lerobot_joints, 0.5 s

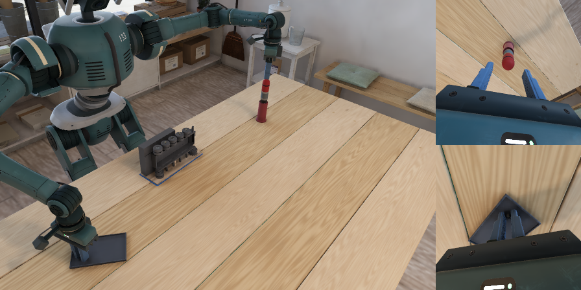R joints 78 61 -99 85 -94 69 99, 473 -391 15, 0 0 -100, -96 -28 0, 12. L joints 116 82 -107 84 -87 99 -146, 404 544 231, 0 -1 -100, -54 84 -1, 60. Torso joints 355. Base. Camera 1121 -617 850, -51 62 -60, 75 66 4
{"right_j1.pos": 77.5, "right_j2.pos": 61.4, "right_j3.pos": -99.5, "right_j4.pos": 85.2, "right_j5.pos": -94.5, "right_j6.pos": 69.2, "right_j7.pos": 98.9, "right_grip.pos": 11, "left_j1.pos": 115.6, "left_j2.pos": 82.1, "left_j3.pos": -106.7, "left_j4.pos": 84.1, "left_j5.pos": -87.0, "left_j6.pos": 98.9, "left_j7.pos": -145.5, "left_grip.pos": 55, "t1.pos": 354.6, "forward.pos": 0.0, "left.pos": 0.0, "turn_left.pos": 0.0}

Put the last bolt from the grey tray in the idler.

{"right_j1.pos": 77.3, "right_j2.pos": 61.6, "right_j3.pos": -99.3, "right_j4.pos": 83.7, "right_j5.pos": -94.2, "right_j6.pos": 69.0, "right_j7.pos": 97.2, "right_grip.pos": 11, "left_j1.pos": 115.6, "left_j2.pos": 82.1, "left_j3.pos": -106.7, "left_j4.pos": 84.1, "left_j5.pos": -87.0, "left_j6.pos": 98.9, "left_j7.pos": -145.5, "left_grip.pos": 55, "t1.pos": 354.5, "forward.pos": 0.0, "left.pos": 0.1, "turn_left.pos": 0.0}
